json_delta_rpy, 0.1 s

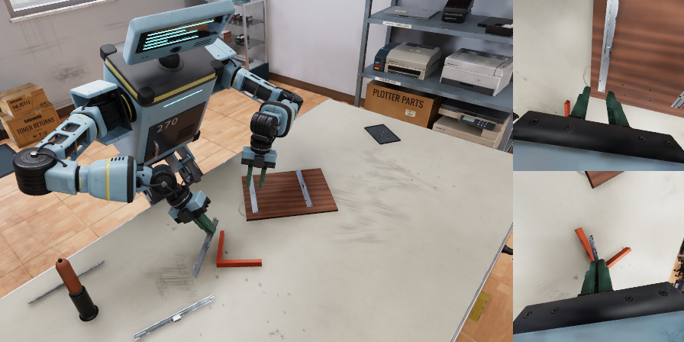R 541 -238 86, 45 28 -85, 72 44 53, 3. L 499 0 92, 0 -29 -96, 75 64 -19, 30. Base. Camera 1196 -687 851, -57 57 -59, 73 68 -5

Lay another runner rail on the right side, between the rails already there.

{"right": {"position": {"x": -4.3, "y": 17.7, "z": 0.4}, "rotation": {"roll": 0.8, "pitch": -1.2, "yaw": 7.9}, "grip": 0.00}, "left": {"position": {"x": 5.6, "y": -3.6, "z": 4.5}, "rotation": {"roll": -1.2, "pitch": 2.9, "yaw": 7.2}}}
